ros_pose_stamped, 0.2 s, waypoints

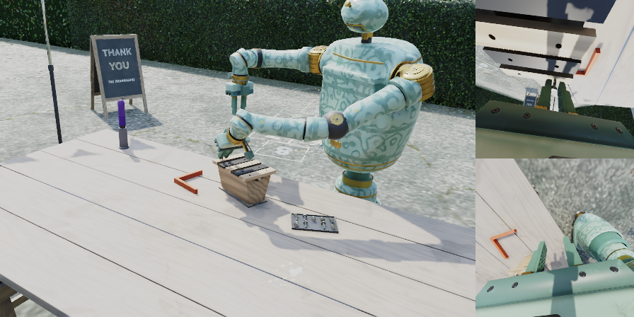R 419 -309 236, 0 0 -100, -99 -17 0, 34. L 589 -107 142, 1 -64 -77, 100 0 1, 14. Base. Camera 1235 1123 692, -46 -80 -38, -87 48 4
right_pose: {position: {x: 0.4185, y: -0.3089, z: 0.2358}, orientation: {x: 0.766, y: -0.643, z: 0.001, w: 0.001}}
right_gripper: {position: 0.0336}
left_pose: {position: {x: 0.5888, y: -0.1073, z: 0.1421}, orientation: {x: 0.665, y: 0.665, z: -0.238, w: 0.242}}
left_gripper: {position: 0.0136}
base: {forward: 0.0000, left: 0.0000, turn_left: 0.000}

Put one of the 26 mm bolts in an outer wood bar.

right_pose: {position: {x: 0.4184, y: -0.3088, z: 0.2359}, orientation: {x: 0.766, y: -0.643, z: 0.001, w: 0.001}}
left_pose: {position: {x: 0.5887, y: -0.1069, z: 0.1391}, orientation: {x: 0.664, y: 0.666, z: -0.238, w: 0.243}}
left_gripper: {position: 0.0000}
